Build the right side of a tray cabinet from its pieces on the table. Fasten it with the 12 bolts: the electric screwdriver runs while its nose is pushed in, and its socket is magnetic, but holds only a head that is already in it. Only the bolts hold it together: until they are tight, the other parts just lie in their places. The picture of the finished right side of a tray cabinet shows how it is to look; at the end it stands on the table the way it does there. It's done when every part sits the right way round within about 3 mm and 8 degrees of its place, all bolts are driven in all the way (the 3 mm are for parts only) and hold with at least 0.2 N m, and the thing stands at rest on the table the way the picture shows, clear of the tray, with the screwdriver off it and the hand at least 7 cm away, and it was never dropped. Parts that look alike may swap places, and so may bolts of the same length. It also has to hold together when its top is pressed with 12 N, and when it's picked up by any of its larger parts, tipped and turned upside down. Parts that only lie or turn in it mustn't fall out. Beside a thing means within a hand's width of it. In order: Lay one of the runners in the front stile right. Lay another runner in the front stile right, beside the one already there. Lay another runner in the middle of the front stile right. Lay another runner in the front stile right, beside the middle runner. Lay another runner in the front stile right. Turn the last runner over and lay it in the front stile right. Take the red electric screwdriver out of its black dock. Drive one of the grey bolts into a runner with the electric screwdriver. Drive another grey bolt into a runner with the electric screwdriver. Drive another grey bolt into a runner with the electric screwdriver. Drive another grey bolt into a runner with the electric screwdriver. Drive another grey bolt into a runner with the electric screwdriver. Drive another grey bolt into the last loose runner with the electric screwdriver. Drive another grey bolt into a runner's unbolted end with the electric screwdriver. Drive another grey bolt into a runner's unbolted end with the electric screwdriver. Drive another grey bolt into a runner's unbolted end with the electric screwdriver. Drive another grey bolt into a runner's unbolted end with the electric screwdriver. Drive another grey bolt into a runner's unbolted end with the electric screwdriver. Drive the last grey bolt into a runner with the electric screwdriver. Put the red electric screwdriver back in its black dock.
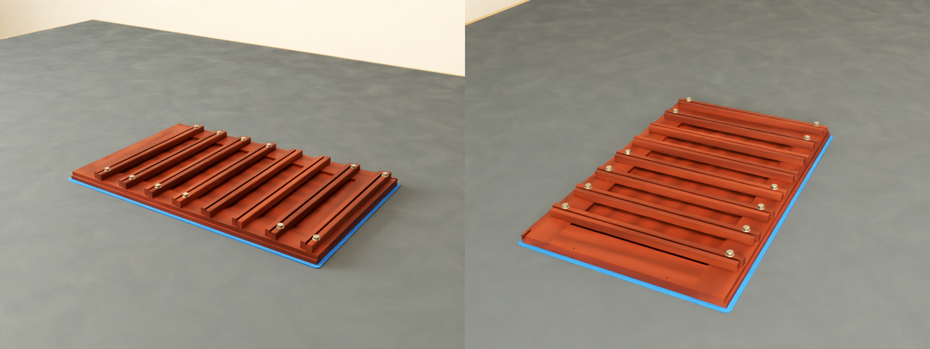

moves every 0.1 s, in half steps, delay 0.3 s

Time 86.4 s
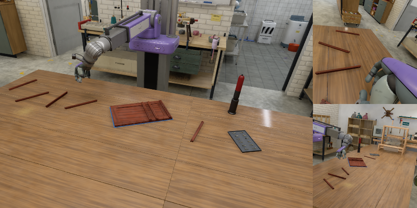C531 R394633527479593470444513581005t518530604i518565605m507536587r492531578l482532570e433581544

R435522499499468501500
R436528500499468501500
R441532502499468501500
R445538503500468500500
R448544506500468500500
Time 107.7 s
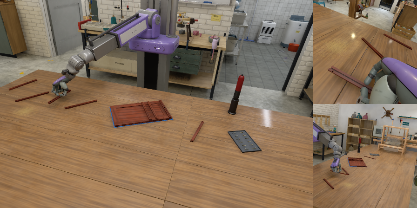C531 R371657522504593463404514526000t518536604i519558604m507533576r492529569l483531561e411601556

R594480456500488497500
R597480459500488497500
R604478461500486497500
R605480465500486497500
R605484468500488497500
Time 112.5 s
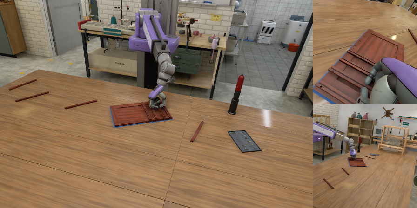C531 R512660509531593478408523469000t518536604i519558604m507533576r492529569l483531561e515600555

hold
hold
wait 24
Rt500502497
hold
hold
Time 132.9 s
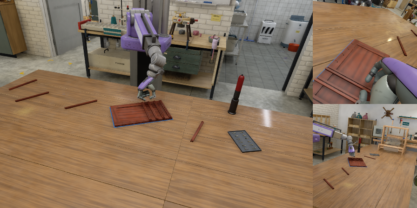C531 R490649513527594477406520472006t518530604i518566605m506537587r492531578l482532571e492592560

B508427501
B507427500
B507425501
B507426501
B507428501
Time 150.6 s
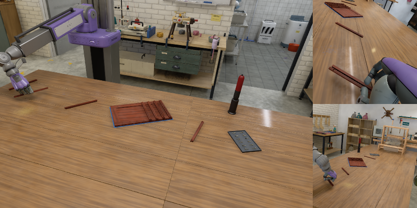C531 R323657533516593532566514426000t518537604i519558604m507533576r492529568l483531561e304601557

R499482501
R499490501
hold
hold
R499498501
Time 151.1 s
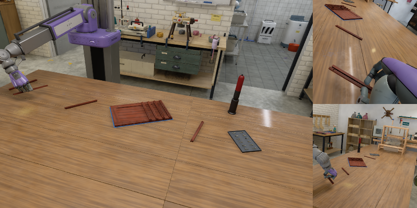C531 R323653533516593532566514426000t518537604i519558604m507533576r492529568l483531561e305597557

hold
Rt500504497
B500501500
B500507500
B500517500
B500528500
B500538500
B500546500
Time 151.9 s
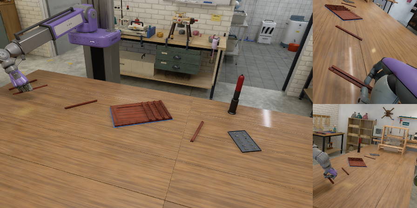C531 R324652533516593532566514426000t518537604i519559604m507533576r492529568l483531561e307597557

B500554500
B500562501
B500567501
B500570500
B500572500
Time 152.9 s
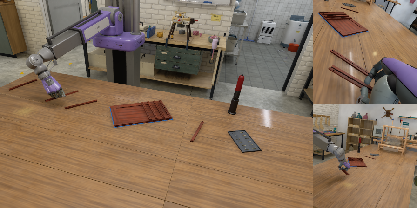C531 R381652517516593532566514426000t518537604i519559604m507533576r492529568l483531561e367597540

B500551500
B501543500
B500534500
B500523500
B500513500
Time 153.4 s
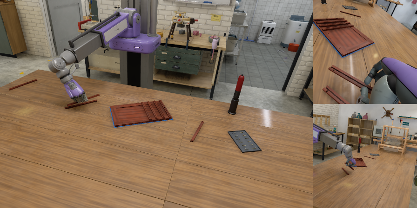C531 R409652510516593532566514427000t518537604i519559604m507533576r492529568l483531561e390597534

hold
hold
hold
hold
hold
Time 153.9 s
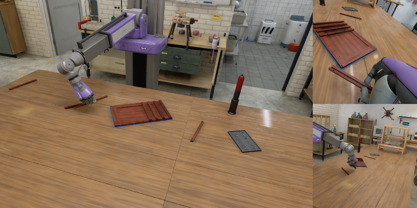C531 R419652507516593532566514427000t518537604i519559604m507533576r492529568l483531561e401597531

hold
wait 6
R504498499500502500500
R516494490500508500500
R532492478500516500500
R549488467500526500500
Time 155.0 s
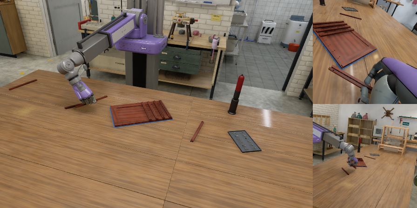C531 R419652507516593532566514426000t518537604i519559604m507533576r492529568l483531561e401597531

R562486460501534501500
R567482460500538503500
R567480460500538503500
R564482463500538500500
R563486464500540500500
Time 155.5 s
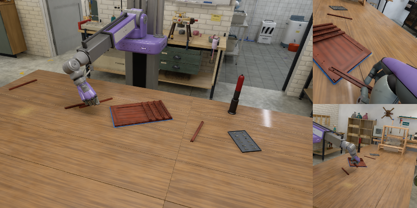C531 R430650499521593530551516415000t518537604i519559604m507533576r492529568l483531561e413595529

R560490470500540500500
R558490474499540501500
R556488480499538501500
R555488483500538500500
R553490485501538501500
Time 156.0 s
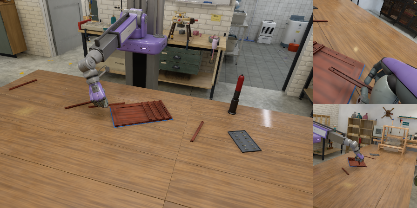C531 R446647489529593522520517403000t518537604i519559604m507533576r492529568l483531561e430592529

R547492488501538501500
R544492491500538500500
R540494495500538500500t499503497
R542498501500540500500
R544502505503540500500
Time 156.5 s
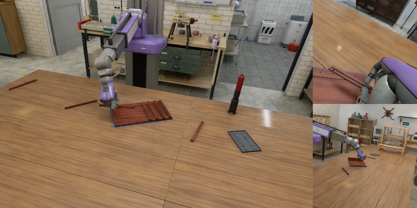C531 R458645485534593514490518402000t518537604i519559604m507533576r492529568l483531561e444590530

R542502509503538500500t500503498
R538502513501538499500
R536504518500540500500
R535508522501538499500
R538510525503538500500
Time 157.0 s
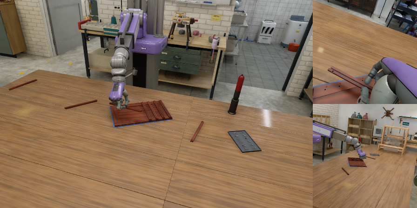C531 R469645484536593503459519411000t517537603i519559604m507533576r492529568l483531561e459589534

R536510529503538500500
R535510533501540499500
R533510537501540499500
R532510542501538499500
R532512544501538499500
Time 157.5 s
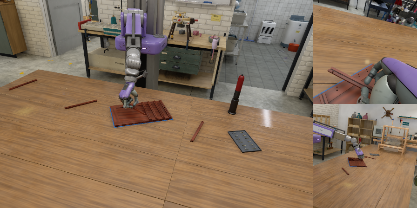C531 R479648490536593491430520432000t517537603i519559604m507533576r492529568l483531561e477591541

R530516546501538499500i501497499
R525520540501532499500
R518524530501522499500
R510524519501514499500i500497499
R503520509
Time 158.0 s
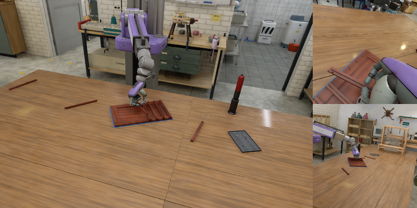C531 R487652499532593480411522459000t517537603i519559604m507533576r492529568l483531561e489594549

R500514503
hold
hold
hold
hold
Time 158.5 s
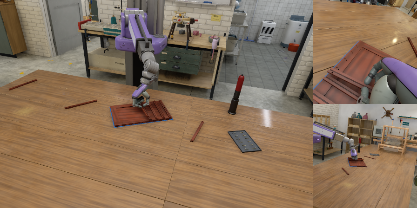C531 R489657502531592478408522467000t517537604i519559604m507533576r492529568l483531561e492598550

Rt501503498
hold
hold
hold
hold
hold
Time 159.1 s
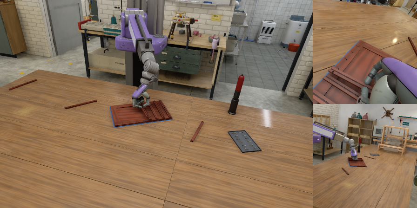C531 R489657502531593478408523467000t518537604i519559604m507533576r492529568l483531561e492598550

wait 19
Ri501496498
R496498499500502500500
R490500496500504500500
R483502491500506500500i500497498
R479504490500506500500
R482504490500506500500
R487506496
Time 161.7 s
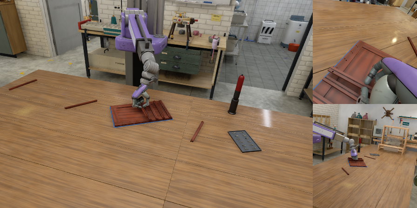C531 R489657502531593478408523468000t518537604i519558604m507533576r492529568l483531561e491598549

hold
hold
hold
hold
hold
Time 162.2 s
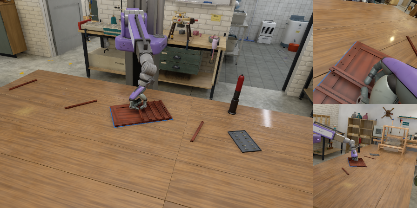C531 R485658500530593477407523471000t518537604i519558604m507533576r492529568l483531561e489599547

hold
hold
hold
hold
hold
hold
hold
hold
Rt500503498
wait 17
R500502500
R500506500
R501508501499498499500
R500510503
R500510503
R499508501
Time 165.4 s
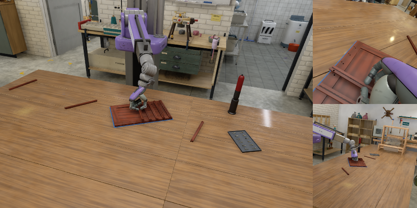C531 R485659500530593477407523471000t518537604i519558604m507533576r492529568l483531561e490600546

R499504501
R497502503
hold
hold
Ri500497499
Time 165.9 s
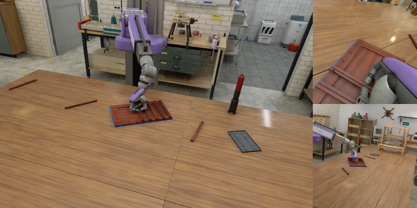C531 R486662500530592476407523470000t518537604i519558603m507533576r492529568l483531561e489602547

hold
hold
Rt499503498
hold
hold
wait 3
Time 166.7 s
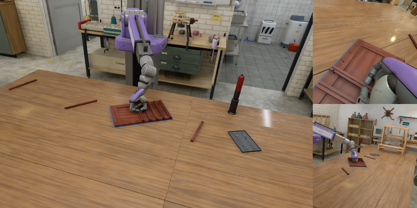C531 R486662500530592476407523470000t518537604i519558603m507533576r492529568l483531561e489602547

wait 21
R497498500
R497496500
R499496501
R499496504500498500500
R499496504500496500500
R497496503500496500500
R500498503500496500500
hold
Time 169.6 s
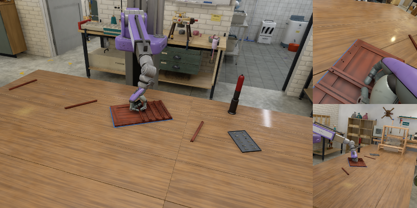C531 R485661500530592477408523470000t517537604i519558604m507533576r492529568l483531561e489602547

R499500501
R499502501
R499504501
hold
Ri500498499
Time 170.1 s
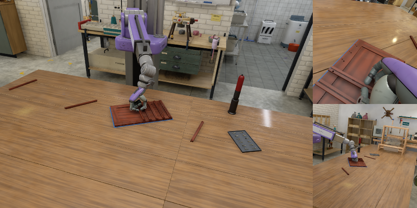C531 R485661500531592478408523468000t517537604i519558604m507533576r492529568l483531561e489602548

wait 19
Ri500498500
hold
hold
hold
hold
hold
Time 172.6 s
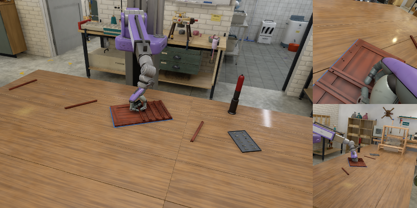C531 R485661501531592477408523468000t517537604i519558604m507533576r492529568l483531561e489602548

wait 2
Rt500503498
R499498501
R499496501
R499494501i501497499
R499494501500502500500
hold
R500498500500504500500
Rt501503498
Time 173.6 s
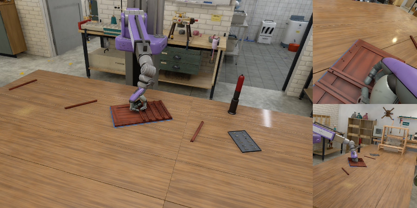C531 R485661501531592478408523468000t517537604i519558604m507533576r492529568l483531561e489601548

R499500501
R496502501
R497504500
hold
hold
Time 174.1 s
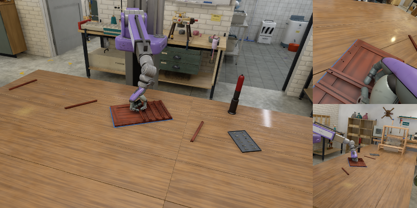C531 R485661501530592477407523470000t518537604i519558604m507533576r492529568l483531561e489602547

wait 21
Ri500497498
hold
hold
hold
hold
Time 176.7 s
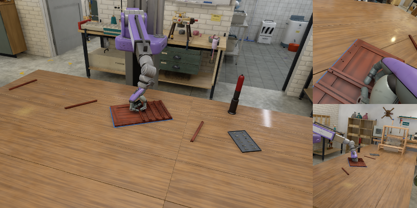C531 R485661500530592477407523470000t518537604i519558604m507533576r492529568l483531561e489602547

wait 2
Rt500502499i500498499r500500499
Rt500501500i500499500
Rt500499500i500501500r499500500
Rr499500500
R499500501t500499499i500502500r500500499
Rt500498500r500500499
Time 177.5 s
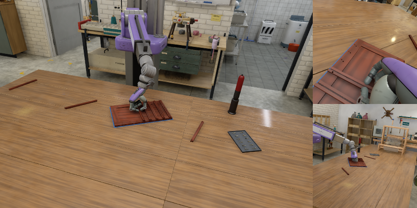C531 R485661500530592477408523469000t517536604i519558604m507533576r492529569l483531561e489602547

Rt500496501i499504501
Rt500495500i499505501m500501503r500501503l500500502
Rt500496500m500502505l500500505
Rm500503505
Rm500501503r500501503l500500505
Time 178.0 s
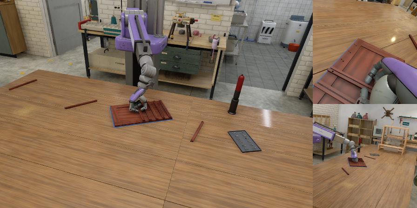C531 R485662500530592477407523470001t518532604i518563604m507533576r492529569l483531561e489602547

Rm500501503r500501503l500500504
Rm500501503r500501503
R499496501r500501503l500501502
R499494501m499501503l500501502
R499488501
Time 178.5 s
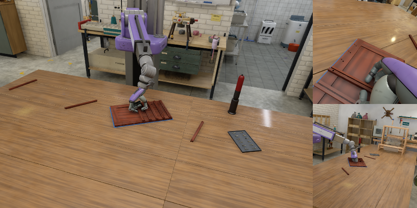C531 R485662500530592477407523470005t518530604i518565605m507536582r492531575l482530567e489602547

R499480501r500500501l500502502
R501464501499500501500m500500502l500501502
R503450500499500504500
R501446501497500506500
R496456501497500506500m500500501
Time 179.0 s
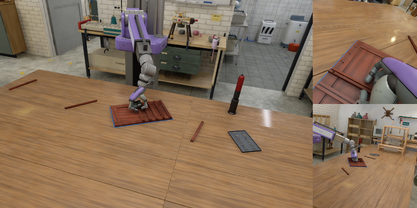C531 R485658500530593477407522470005t518530604i518565605m506536585r492532578l482532570e489599547

R496474501
hold
hold
R499498501
hold
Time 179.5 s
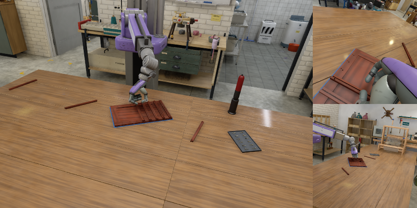C531 R485649500527593475407519469005t518530604i518565605m506536587r492532578l482532571e490593548

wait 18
R496504513
R491512525501500501500
R487520538
R486526544501500501500
R485528545501500501500
R485526545503500503500
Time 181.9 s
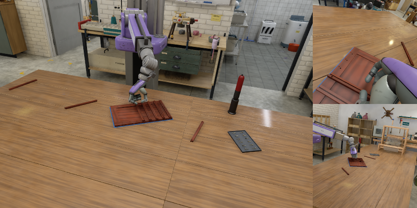C531 R484652504526593476407518469005t518530604i518565605m506536587r492532578l482532571e490594552

R487526535
R491526520
R496524507
R499516501t500501500i500499500
R499510501t500504500i501496499
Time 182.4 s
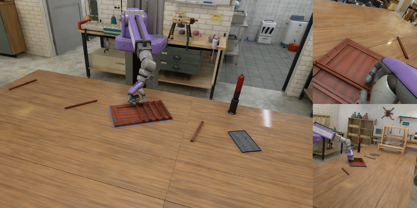C531 R481659513525594477406517469005t518530604i518565605m506536587r492532578l482532571e488600560

R499506501t500505500i501495499
hold
Ri500496499
Rt500502500i500496499
Ri500496499
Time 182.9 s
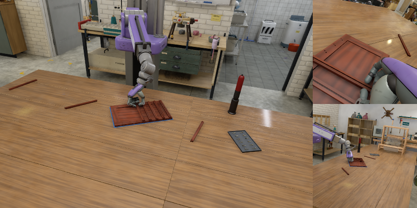C531 R481662513525594477406517470000t518534604i519561604m506536587r492532578l482532571e488602560

Rt500502500i501496499
Rt500501499i500499500m500500499r500499499l500500499
Rt500501498m500499496r500499496l501500497
Rt500503498i500498499m500498496l501499496
Rm500498496r500499496
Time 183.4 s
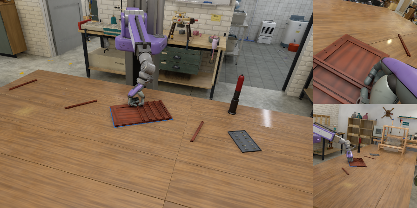C531 R481662513525594477406517470000t518535604i519557603m506536587r492531578l482532571e488602560

Rm500498496r500499496l501499497
R500500503m500499496r500499496l501500497
R501502501
Rr500500497
hold
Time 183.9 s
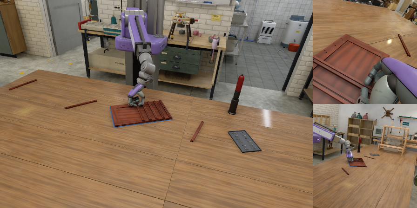C531 R481662513525594477406517470000t518536604i519557604m506534580r492530572l483531565e488602560

R499502501m500500499
Ri500497499
hold
Rt500502499
hold
Ri500498499
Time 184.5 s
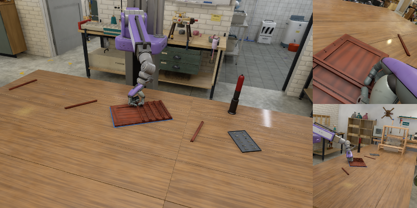C531 R481662514525594477406517470000t518537603i519556603m507534579r492530570l483531564e488602560

hold
hold
Ri500499500m500499500r499500500
Rt500498500i500503501m500501503r499500503l500501503
Rt500494500i499508502m500502507r499501507l499501506
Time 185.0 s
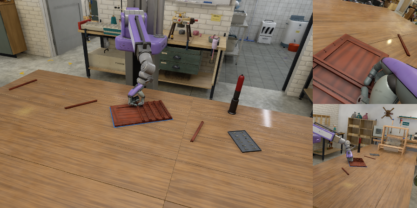C531 R481662514525594477406517470000t518538604i519556602m507534579r492530570l483531564e488602560

Rt500492501i499509502m499502507r500501507l499501506
Rt500494502
Rt500497500r500501502
hold
hold
hold
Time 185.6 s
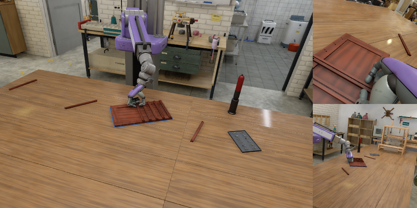C531 R481662514525594477406517470005t518531604i518565605m506536586r491531578l482532570e488603560

hold
R497496500
hold
R499492501
R499486501
R500476494
R503468480
R509462466500502497500
